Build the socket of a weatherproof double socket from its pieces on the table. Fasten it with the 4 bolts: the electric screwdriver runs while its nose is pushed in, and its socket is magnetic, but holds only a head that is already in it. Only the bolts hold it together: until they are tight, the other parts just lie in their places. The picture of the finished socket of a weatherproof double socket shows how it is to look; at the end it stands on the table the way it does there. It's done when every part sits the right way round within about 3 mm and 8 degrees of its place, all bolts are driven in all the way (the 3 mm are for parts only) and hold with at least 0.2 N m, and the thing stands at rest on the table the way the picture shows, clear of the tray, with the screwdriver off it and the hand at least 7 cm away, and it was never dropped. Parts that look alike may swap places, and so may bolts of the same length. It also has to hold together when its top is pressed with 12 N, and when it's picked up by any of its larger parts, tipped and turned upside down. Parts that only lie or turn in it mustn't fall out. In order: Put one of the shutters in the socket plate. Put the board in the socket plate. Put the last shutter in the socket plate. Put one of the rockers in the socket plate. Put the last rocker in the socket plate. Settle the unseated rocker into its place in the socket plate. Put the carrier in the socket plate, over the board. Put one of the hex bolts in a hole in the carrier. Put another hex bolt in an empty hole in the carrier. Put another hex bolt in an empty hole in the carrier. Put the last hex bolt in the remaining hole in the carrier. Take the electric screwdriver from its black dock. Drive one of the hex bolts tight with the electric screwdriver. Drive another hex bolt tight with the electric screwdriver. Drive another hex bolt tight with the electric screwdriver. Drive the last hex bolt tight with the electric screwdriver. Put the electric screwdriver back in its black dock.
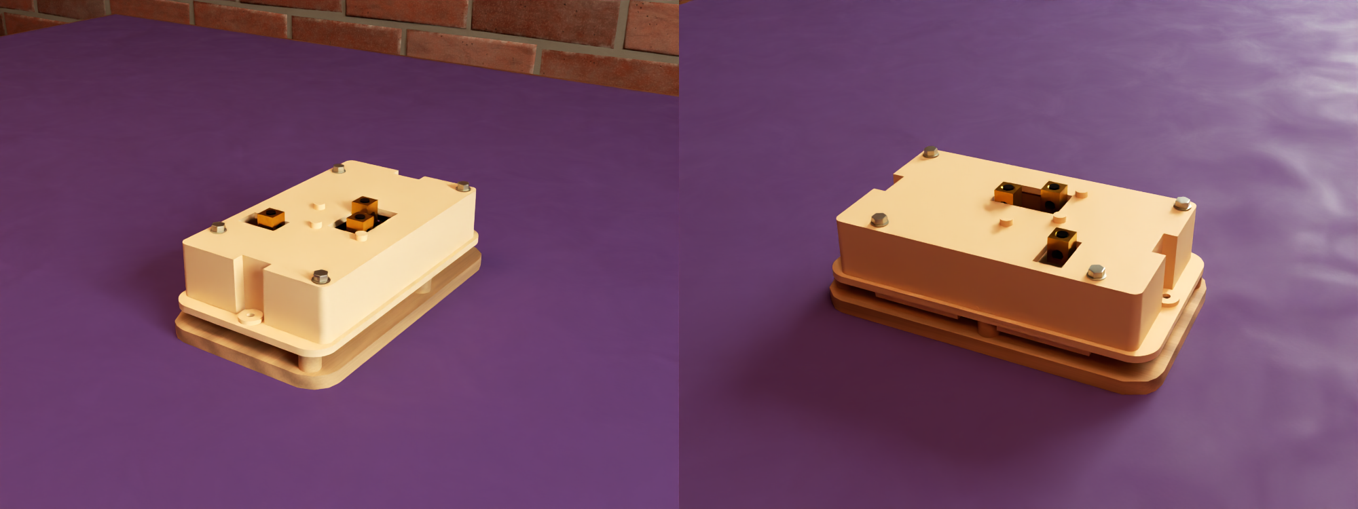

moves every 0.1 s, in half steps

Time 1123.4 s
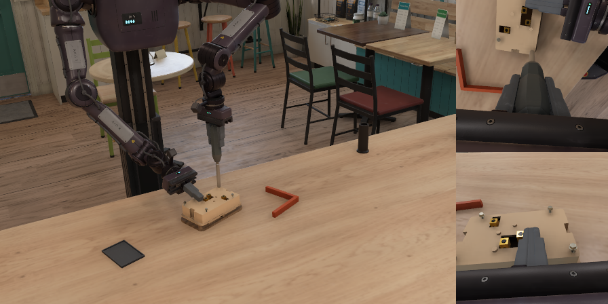C524 R465708634566532432429500430000e370629681 L479672657501600500425500566031e524573705

L505510503
hold
hold
hold
hold
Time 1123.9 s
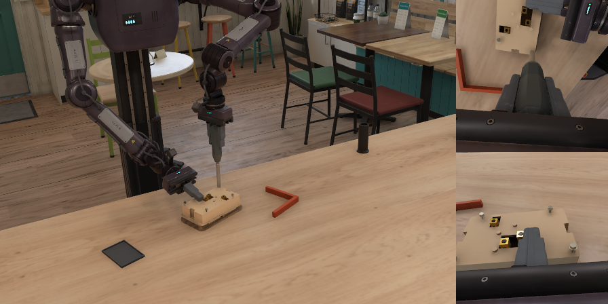C524 R465708634566532432429500430000e370630681 L479672657499600500425499566031e526579709

hold
hold
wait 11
L501506503
L501498503
L499490502e500484496
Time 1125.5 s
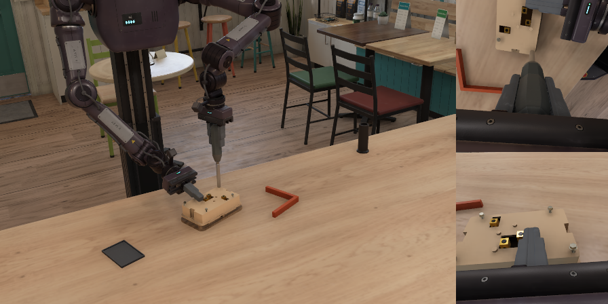C524 R465708634566532432429500430000e370630681 L479671657499600500425499566031e526578709

L499484502
L503474495e501472489
L511464483e500460484
L518468466
L531482446e485476474
